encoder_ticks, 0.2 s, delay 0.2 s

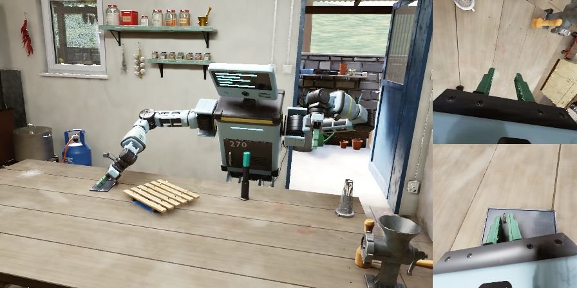R joints 94 89 -91 96 -147 59 100, 443 -709 20, 31 -65 -70, -90 -43 0, 14. L joints 154 70 -90 122 -84 95 142, 457 330 328, 42 0 -91, 91 0 42, 44. Torso joints 354. Base. Camera 1877 245 691, -94 -22 -26, -24 97 3
3118,3058,1013,3143,380,2723,3182,14,3796,2846,1025,3440,1097,3128,3669,44,354,0,0,2048

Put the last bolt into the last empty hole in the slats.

3115,3054,1012,3136,378,2719,3185,0,3796,2845,1025,3440,1097,3128,3669,44,354,0,0,2048
